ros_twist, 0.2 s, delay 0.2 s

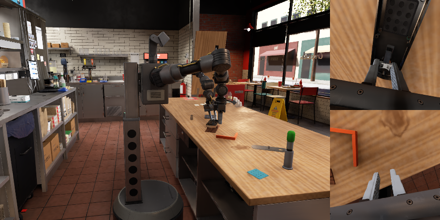R 450 -298 910, 0 0 -100, -26 -97 0, 25. L 558 82 840, 27 4 -96, -83 52 -21, 27. Base. Camera -139 -1660 1272, 16 97 -19, 99 -16 0

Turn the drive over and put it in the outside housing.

right_twist: {linear: {x: 0.000, y: 0.000, z: 0.000}, angular: {x: 0.00, y: 0.00, z: 0.00}}
right_gripper: {position: 0.025}
left_twist: {linear: {x: -0.004, y: -0.002, z: -0.016}, angular: {x: 0.00, y: 0.00, z: -0.04}}
left_gripper: {position: 0.000}
cmd_vel: {linear: {x: 0.000, y: 0.000}, angular: {z: 0.00}}
